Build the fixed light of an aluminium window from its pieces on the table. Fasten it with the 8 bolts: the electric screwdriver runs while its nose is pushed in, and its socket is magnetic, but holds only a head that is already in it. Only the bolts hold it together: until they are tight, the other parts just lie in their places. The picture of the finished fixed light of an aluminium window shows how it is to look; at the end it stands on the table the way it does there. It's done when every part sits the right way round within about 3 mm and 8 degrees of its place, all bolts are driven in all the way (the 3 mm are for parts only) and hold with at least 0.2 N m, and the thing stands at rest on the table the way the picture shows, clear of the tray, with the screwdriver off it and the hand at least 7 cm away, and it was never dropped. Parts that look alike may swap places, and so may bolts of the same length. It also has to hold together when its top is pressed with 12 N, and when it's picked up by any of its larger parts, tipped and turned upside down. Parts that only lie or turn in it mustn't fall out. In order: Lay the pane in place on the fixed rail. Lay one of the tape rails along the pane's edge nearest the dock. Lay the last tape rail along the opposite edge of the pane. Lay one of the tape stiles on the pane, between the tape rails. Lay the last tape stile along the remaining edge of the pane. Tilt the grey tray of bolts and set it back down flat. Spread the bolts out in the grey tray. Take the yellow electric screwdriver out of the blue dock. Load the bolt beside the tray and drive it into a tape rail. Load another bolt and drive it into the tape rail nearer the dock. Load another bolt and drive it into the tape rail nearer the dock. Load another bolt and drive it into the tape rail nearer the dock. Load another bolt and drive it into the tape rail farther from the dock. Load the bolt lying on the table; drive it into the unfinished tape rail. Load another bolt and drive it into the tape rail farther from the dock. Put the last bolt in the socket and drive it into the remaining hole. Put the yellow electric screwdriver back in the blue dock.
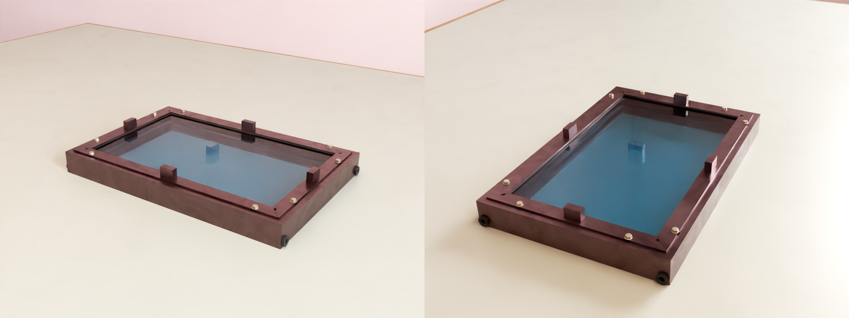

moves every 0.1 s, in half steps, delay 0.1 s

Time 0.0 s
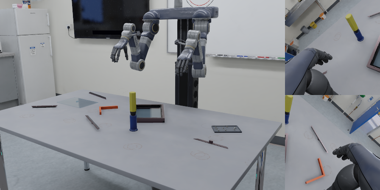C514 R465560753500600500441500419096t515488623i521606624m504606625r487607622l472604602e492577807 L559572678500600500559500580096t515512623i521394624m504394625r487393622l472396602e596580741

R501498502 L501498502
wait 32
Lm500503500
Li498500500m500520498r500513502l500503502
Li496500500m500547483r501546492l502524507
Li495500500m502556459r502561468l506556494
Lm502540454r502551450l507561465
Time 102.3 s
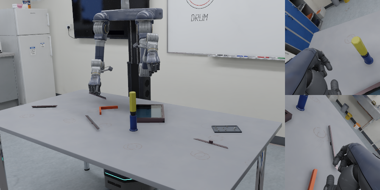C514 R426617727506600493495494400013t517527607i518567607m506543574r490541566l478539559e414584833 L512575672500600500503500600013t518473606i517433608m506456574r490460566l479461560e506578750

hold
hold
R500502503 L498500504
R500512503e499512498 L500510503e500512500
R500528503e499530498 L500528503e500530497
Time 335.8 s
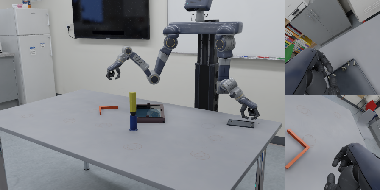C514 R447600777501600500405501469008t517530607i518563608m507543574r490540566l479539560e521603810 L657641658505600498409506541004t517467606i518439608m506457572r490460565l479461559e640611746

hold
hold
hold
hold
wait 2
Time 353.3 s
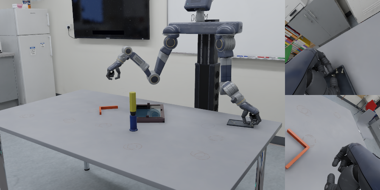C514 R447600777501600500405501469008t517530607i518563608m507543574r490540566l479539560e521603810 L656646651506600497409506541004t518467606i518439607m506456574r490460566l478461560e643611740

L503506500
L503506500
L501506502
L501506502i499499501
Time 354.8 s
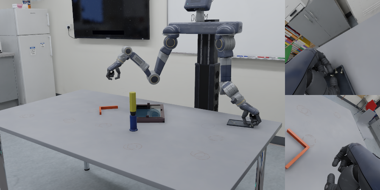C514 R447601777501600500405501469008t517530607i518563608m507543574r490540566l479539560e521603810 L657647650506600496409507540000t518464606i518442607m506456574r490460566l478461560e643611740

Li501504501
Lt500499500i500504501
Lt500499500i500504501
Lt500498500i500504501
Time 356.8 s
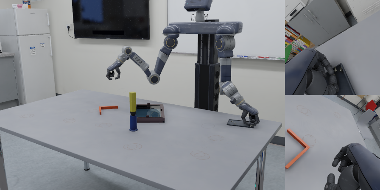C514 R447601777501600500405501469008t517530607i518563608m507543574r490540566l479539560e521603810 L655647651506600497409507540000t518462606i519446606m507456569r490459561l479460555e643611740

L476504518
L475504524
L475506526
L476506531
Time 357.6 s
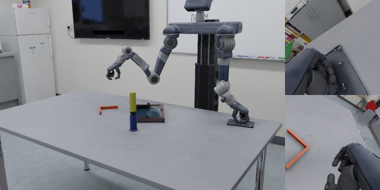C514 R447600777501600500405501469008t517530607i518563608m507543574r490540566l479539560e521603810 L644648662506600497409506541000t518460606i519447607m507456569r490459561l479460555e640611748

L489496518
L496502508
hold
L503498500
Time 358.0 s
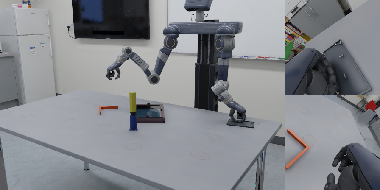C514 R447600777501600500405501469008t517530607i518563608m507543574r490540566l479539560e521603810 L642648665506600497409506541000t518460605i519448607m507456568r490459561l479460555e639610752

Lt500499500i500501500
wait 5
Lt500501500i500499500m500500501r500500501l500500501
Lt499505500i499494500m500501503r500500502l500501502
Lt500507501i499492500m500500505r500501505l500501504
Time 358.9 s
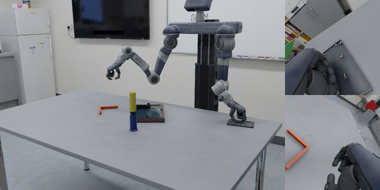C514 R447600777501600500405501469008t517530607i518563608m507543574r490540566l479539560e521603810 L642648665506600497409506541000t518461606i519447607m507457569r490459562l479460556e639610752

Lm500500505r500501503
Lm500500502
Lm500500501r500500501
Lt500501500
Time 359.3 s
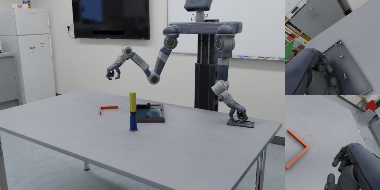C514 R447600777501600500405501469008t517530607i518563608m507543574r490540566l479539560e521603810 L642648665506600497409506541004t518467607i518439607m507457574r490460565l479461559e639610752

hold
hold
hold
hold
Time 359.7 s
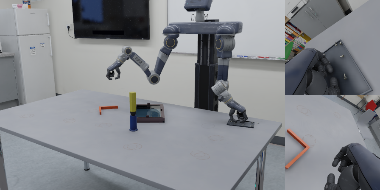C514 R447600777501600500405501469008t517530607i518563608m507543574r490540566l479539560e521603810 L642648665506600497409506541004t518467606i518439608m507457574r490460566l479461559e639610752

hold
L502494499
L503482497
L514472488
L533466474
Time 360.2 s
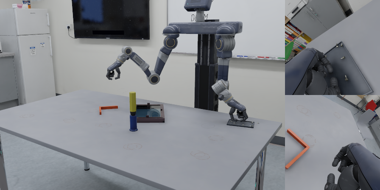C514 R447601777501600500405501469008t517530607i518563608m507543574r490540566l479539560e521603810 L643644664506600497409506541004t518467606i518439608m507457574r490460566l479461559e639611750

L550470460
L559482450
L556494452
L544498465
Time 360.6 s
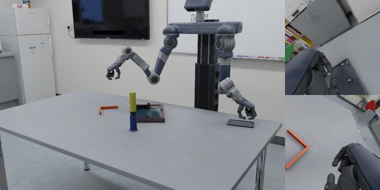C514 R447600777501600500405501469008t517530607i518563608m507543574r490540566l479539560e521603810 L655640654505600498409506541004t518467606i518439608m507457574r490460566l479461559e642611741

L527500482
L512500495
hold
hold
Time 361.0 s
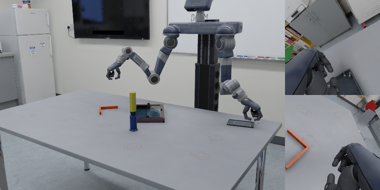C514 R447600777501600500405501469008t517530607i518563608m507543574r490540566l479539560e521603810 L658640651506600498409506541004t518467606i518439608m507457574r490460566l479461559e643611739

hold
hold
hold
hold
hold
hold
hold
hold
L503498500
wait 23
L497504497499506498500
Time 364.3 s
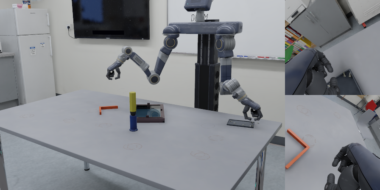C514 R447600777501600500405501469008t517530607i518563608m507543574r490540566l479539560e521603810 L658640651506600497409506541004t518467606i518439608m507457574r490460566l479461559e643611739

L494506492499516498500
L488512486500526500500
L486516483500534500500
L486516483500534500500
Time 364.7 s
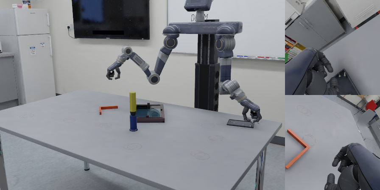C514 R447600777501600500405501469008t517530607i518563608m507543574r490540566l479539560e521603810 L656642649506600496416507553004t518467606i518439608m507457574r490460566l479461559e642611741

L487514485498528501500
L495516491498516501500
L500516497500506500500
L501510502
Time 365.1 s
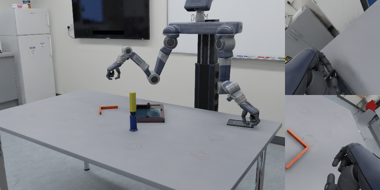C514 R447600777501600500405501469008t517530607i518563608m507543574r490540566l479539560e521603810 L654646646505600495426507567004t518467606i518439608m507457574r490460566l479461559e641611743

L501504502
hold
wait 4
L500500500
L500502500
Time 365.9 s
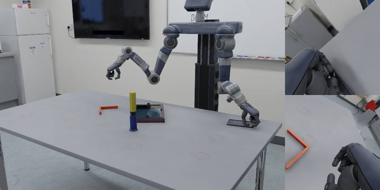C514 R447600777501600500405501469008t517530607i518563608m507543574r490540566l479539560e521603810 L654647646505600495426507567004t518467606i518439608m507457574r490460566l479461559e641611744

L500504500
L503504500
L503504500
L501506502i500499501
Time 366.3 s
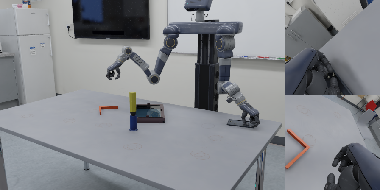C514 R447600777501600500405501469008t517530607i518563608m507543574r490540566l479539560e521603810 L654647646505600495426507567004t518467606i518440607m507457574r490460566l479461559e641611744

hold
hold
Li499498502
hold
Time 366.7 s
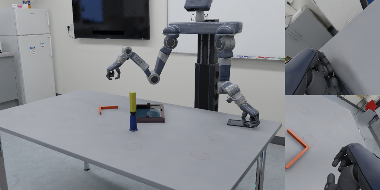C514 R447601777501600500405501469008t517530607i518563608m507543574r490540566l479539560e521603810 L654647646505600495426507567004t518467606i518440607m507457574r490460566l479461559e641611744

Li499498503
hold
Lt500495500i500503502
L501506502501500502500i500504501
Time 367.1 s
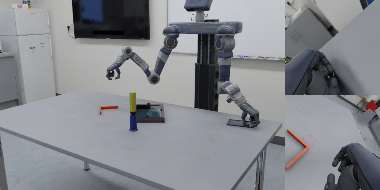C514 R447601777501600500405501469008t517530607i518563608m507543574r490540566l479539560e521603810 L654647646505600495426507567004t518467606i518440607m507457574r490460566l479461559e641611744

hold
Li501504501
Lt500499500i501504501
Li500504501
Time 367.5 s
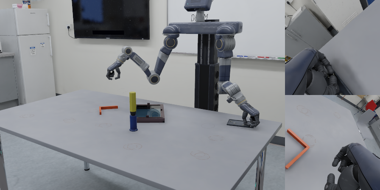C514 R447601777501600500405501469008t517530607i518563608m507543574r490540566l479539560e521603810 L654647645505600495426507567000t518462607i519445607m507457574r490460566l479461559e641611744

Lt500498500i500504501
Lt500501500i500499501
Lt500498498i500501500m500500499r500500499l500500499
Lm500500497r500500497l500500497
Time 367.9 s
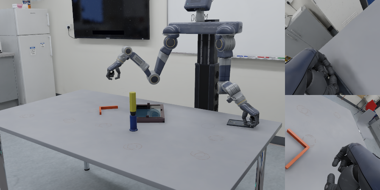C514 R447601777501600500405501469008t517530607i518563608m507543574r490540566l479539560e521603810 L654647646505600495426507567000t518462606i519447607m507457574r490460566l479461559e641611744

hold
Lt500497499m500500497r500500497
Lm500500497l500499498
Lr499499498
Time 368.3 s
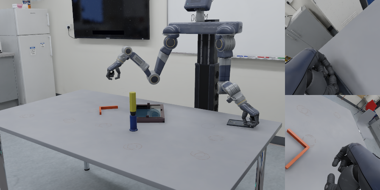C514 R447601777501600500405501469008t517530607i518563608m507543574r490540566l479539560e521603810 L654647646505600495426507567000t517462606i519447607m507457571r491460563l478461557e641611744

hold
hold
hold
hold
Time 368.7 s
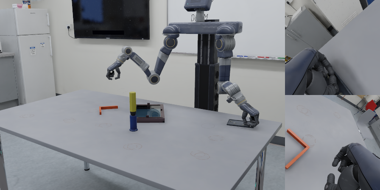C514 R447601777501600500405501469008t517530607i518563608m507543574r490540566l479539560e521603810 L654647646505600495426507567000t517462606i519447607m507457569r490459561l478460555e641611744

hold
L501506504501502502500
L501504510500506500500
L500504518500512500500
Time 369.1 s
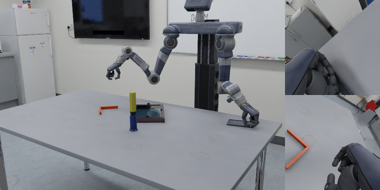C514 R447601777501600500405501469008t517530607i518563608m507543574r490540566l479539560e521603810 L654647646505600495427507568000t517462606i519447607m507457569r490459561l478460555e641611744

L499506524501520502500
L498506525501526502500
L498504528500528500500
L498504528502528499500
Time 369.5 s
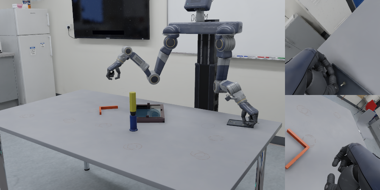C514 R447600777501600500405501469008t517530607i518563608m507543574r490540566l479539560e521603810 L653647650503600494439507579000t517462606i519447607m507457569r490459561l478460555e637611751

L499506527502526499500
L501506526500526500500
L499506524500524500500
L500506518500516500500
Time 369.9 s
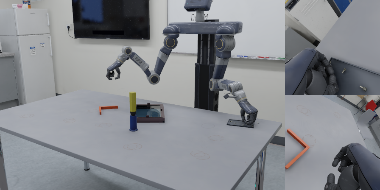C514 R447601777501600500405501469008t517530607i518563608m507543574r490540566l479539560e521603810 L652647656503600493457507590000t517462606i519447607m507457569r490459561l478460555e631608760

L501506510501508502500
hold
hold
hold
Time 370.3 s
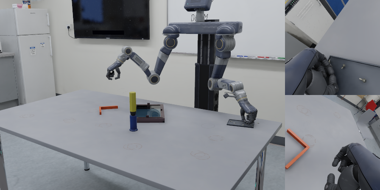C514 R447601777501600500405501469008t517530607i518563608m507543574r490540566l479539560e521603810 L652647657502600493460507591000t517462606i519447607m507457569r490459561l478460555e630608761

hold
Lt500499500
Li500501500
Lt500501500i500499500
Lt500502500i500498500
Lt500504500i499496500
Lt500505500i499495501
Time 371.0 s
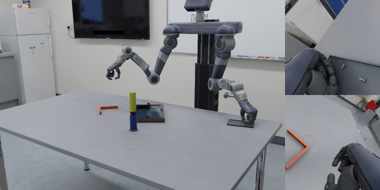C514 R447601777501600500405501469008t517530607i518563608m507543574r490540566l479539560e521603810 L652647657502600494460507591000t517463606i519446606m507457569r490459561l478460555e630608761

Lt500503500i499495501
Li499496501
Li499497501
hold
hold
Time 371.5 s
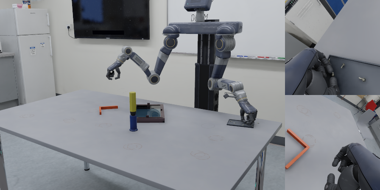C514 R447600777501600500405501469008t517530607i518563608m507543574r490540566l479539560e521603810 L652648657502600494460507591003t517466606i518440606m507457569r490459561l478460555e630608761

Li500499501
hold
hold
hold
L501500502
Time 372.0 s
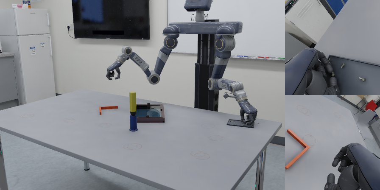C514 R447600777501600500405501469008t517530607i518563608m507543574r490540566l479539560e521603810 L652648657502600494460507591003t517466606i519440606m507457569r490459561l478460555e630608761

L503492503i499500502
L504482505
L515470511500496500500i499500500m500500501r500500501l500500501
L528464521500490500500i500500499m500500503r500500502l500500502
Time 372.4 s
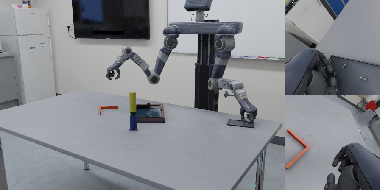C514 R447601777501600500405501469008t517530607i518563608m507543574r490540566l479539560e521603810 L653645658502600494460506591003t517466606i518440608m507457569r490459561l478460555e630608761

L531474524500472500500t500501500i500499499m500500502r500501503
L528490521500452500500i500499500m500500502r500501503l500500502
L527500519500442500500m499500502r500500502
L527502519500442500500r500500502
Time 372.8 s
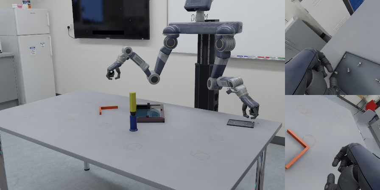C514 R447600777501600500405501469008t517530607i518563608m507543574r490540566l479539560e521603810 L659641663504600495437506578004t517467606i518439608m507457571r490460564l478460558e629608762

L524500519500446500500m500500502l501500501
L523500517501452502500m500499502
L519500513501464502500l501501501
L512500508500476500500
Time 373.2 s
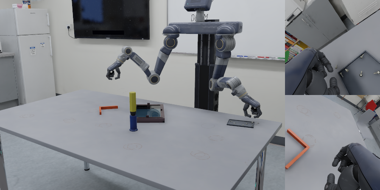C514 R447600777501600500405501469008t517530607i518563608m507543574r490540566l479539560e521603810 L664641667505600496413506548005t517467606i518439608m506457574r490460566l479460559e631609759

L507500505500486500500
hold
hold
hold
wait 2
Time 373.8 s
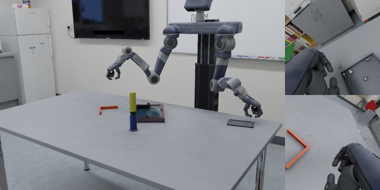C514 R447600777501600500405501469008t517530607i518563608m507543574r490540566l479539560e521603810 L665641667505600497409506541005t517467606i518439608m506456574r490460566l479461559e633609757

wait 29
L502500499
L499504493500492500500
L495510488502484499500
L494514484502478499500
L494516484500476500500
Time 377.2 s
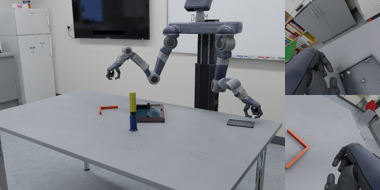C514 R447601777501600500405501469008t517530607i518563608m507543574r490540566l479539560e521603810 L664642666506600498407506535005t517467606i518439608m506456574r490460566l479461559e635610754

L497516487500484500500
L499516496501494502500
L501510502
hold
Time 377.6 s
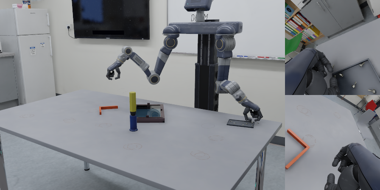C514 R447600777501600500405501469008t517530607i518563608m507543574r490540566l479539560e521603810 L663646663506600499403506524005t517467606i518439608m506456574r490460566l479461559e638611748

hold
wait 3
L501502502
L501504502499498498500
L501506502
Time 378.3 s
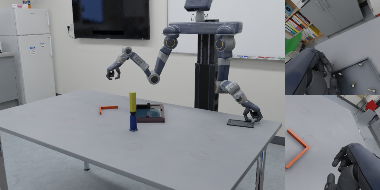C514 R447600777501600500405501469008t517530607i518563608m507543574r490540566l479539560e521603810 L663646663506600499403506524005t517467606i518439608m506456574r490460566l479461559e638611748

L500506500
L503506500
L503506500
L501506502
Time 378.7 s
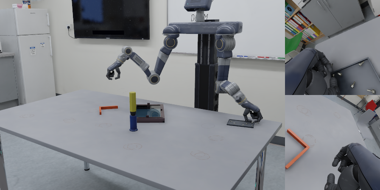C514 R447601777501600500405501469008t517530607i518563608m507543574r490540566l479539560e521603810 L663647663507600498403507523005t517467606i518439607m506456574r490460566l479461559e638611748

hold
Lt501500501
hold
Li500500501
Li499500502
Lt500498501i500502501
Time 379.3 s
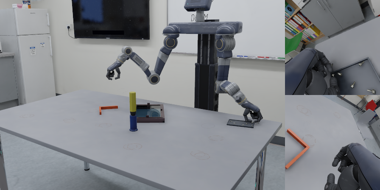C514 R447601777501600500405501469008t517530607i518563608m507543574r490540566l479539560e521603810 L663647663507600498403507523004t518467606i518439607m506456574r490460566l479461559e638611748

Lt500496501i500504501
Li501505500
hold
Lt500499500i501505500
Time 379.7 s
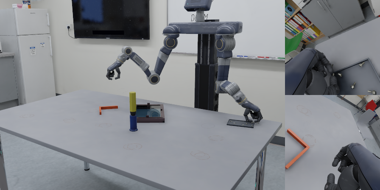C514 R447601777501600500405501469008t517530607i518563608m507543574r490540566l479539560e521603810 L663647663507600498403507523000t518463606i518441608m506456574r490460566l479461559e638611748

Lt500499500i500505500
Lt500499500
Lt500498500i500505500
Lt500497500
Li501505500
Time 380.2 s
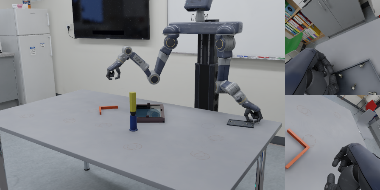C514 R447600777501600500405501469008t517530607i518563608m507543574r490540566l479539560e521603810 L664647663507600498403507523000t518461606i518443608m506456574r490460566l479461559e638611748

Lt500497501i500501500
Lt500501500i500502499
Lt500500499i500502499m500500498r500499498l500500499
Lm500500497r500500497l500500497
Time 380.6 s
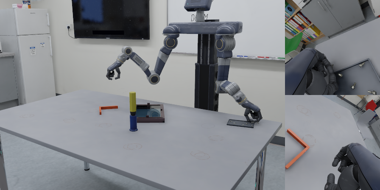C514 R447601777501600500405501469008t517530607i518563608m507543574r490540566l479539560e521603810 L663647663507600498403507523000t518458606i519444608m506456574r490460566l479461559e638611748

Lm500500497
Lm500500497r500500497
Lm500500497l500499498
Lr500499498
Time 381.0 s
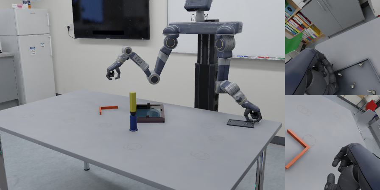C514 R447600777501600500405501469008t517530607i518563608m507543574r490540566l479539560e521603810 L663647663507600498403507523000t518460605i519445607m506456571r490460563l479461556e638611748

hold
Lr500499499
L496506501
L490506503
L481506506
